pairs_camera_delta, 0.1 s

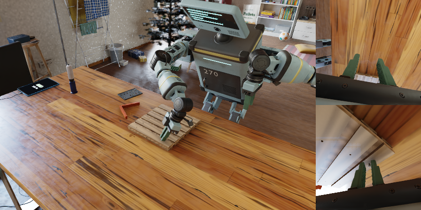R 27 163 1208, -44 79 42, 24 56 -80, 14. L 399 -3 1056, -1 85 53, -63 41 -66, 41. Base. Camera 818, 1 -85 -53

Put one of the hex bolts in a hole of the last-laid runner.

R: position x=-2 y=-27 z=-10 grip=+20 | L: position x=+0 y=+0 z=+0 rotation rx=-0.1 ry=+0.0 rz=+0.0 | base forward=+0 left=+0 turn_left=+0.0
